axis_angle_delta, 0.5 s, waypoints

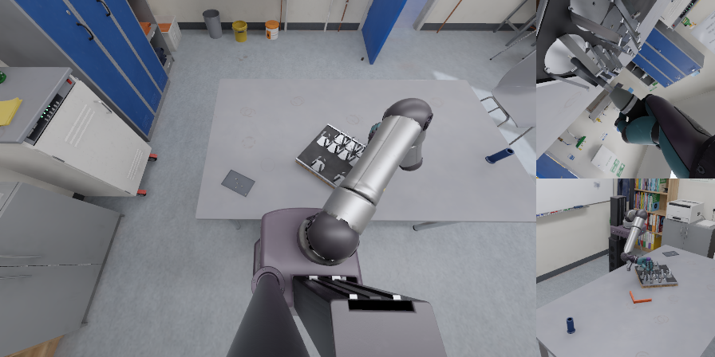R 597 -365 171, 95 -28 -9, 27 95 -13, 0, tips 35 64 103, 20 37 69, 5 35 68, -9 31 64, -22 30 62. Base. Camera 3 152 848, 41 1 -91, 1 -100 0

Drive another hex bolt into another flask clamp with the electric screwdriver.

position: -0.2 -0.1 0.0; rotation: 0.42 0.91 -0.06 0.3; thumb: -0.1 0.2 -0.1; index: 0.1 0.7 -1.3; middle: -0.1 0.9 -0.9; ring: -0.1 1.0 -0.9; little: 0.0 0.9 -1.4
base: 0.0 0.0 0.0
